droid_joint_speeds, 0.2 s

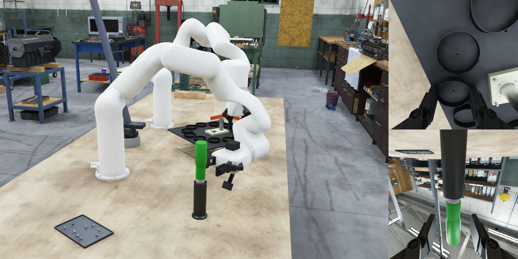R joints 14 44 -9 102 -56 106 -32, 469 -506 144, -49 -87 0, 87 -49 0, 55. L joints 143 -34 -108 121 -40 55 -3, 482 94 108, 0 0 -100, -87 -50 0, 51. Camera 630 -1581 596, -19 94 -29, 98 21 2

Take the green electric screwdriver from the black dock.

[-0.12, -0.15, -0.08, 0.30, -0.13, -0.21, 0.06, 0.49, 0.00, 0.00, 0.00, 0.00, 0.00, 0.00, 0.00, 0.53]
